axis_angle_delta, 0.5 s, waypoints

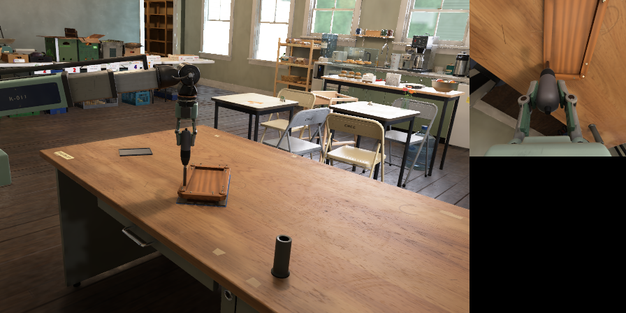R 659 -276 205, 0 0 -100, 74 -67 0, 34. Base. Camera -147 -1303 578, 68 66 -31, 71 -70 6

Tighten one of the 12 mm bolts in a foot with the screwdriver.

position: -0.1 -0.1 2.5; rotation: -0.89 0.39 -0.24 0.2; gripper: 2.4
